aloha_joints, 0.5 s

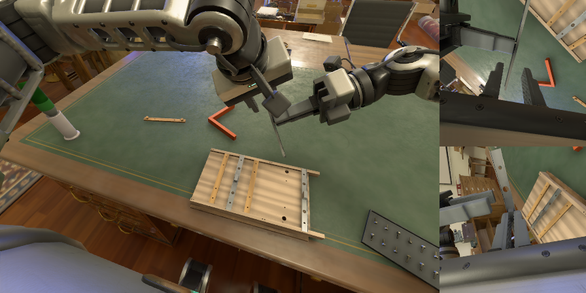R joints 97 38 -108 91 -21 55 -19, 429 -13 205, -27 83 -49, 51 -31 -80, 7. L joints 95 34 -83 123 -112 79 -64, 433 27 236, 50 -29 -82, -29 83 -47, 30. Torso joints 352. Base. Head 17 50. Camera 114 23 461, 61 19 -77, 29 -96 0
[1.661, 0.593, -1.441, 2.142, -1.947, 1.372, -1.121, 0.27, 1.701, 0.671, -1.884, 1.591, -0.362, 0.956, -0.326, 0.06, 0.352, 0.000, 0.000, 0.000, 0.298, 0.872]

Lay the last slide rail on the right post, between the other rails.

[1.742, 0.788, -1.368, 2.167, -1.626, 1.524, -1.195, 0.27, 1.714, 0.656, -1.890, 1.543, -0.373, 1.062, -0.459, 0.00, 0.353, 0.000, 0.000, 0.000, 0.296, 0.872]
